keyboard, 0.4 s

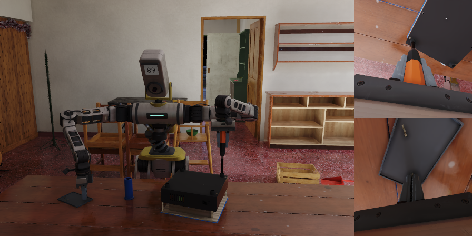R -458 682 1358, 0 100 0, -13 0 99, 2. L 214 423 1369, 1 100 0, -100 1 7, 27. Base. Camera 702, 0 21 98, 100 1 0

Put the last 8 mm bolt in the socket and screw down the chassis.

R> d35 r40 w13 k5 q18 l9 x2 L> d1 f4 s1 x19
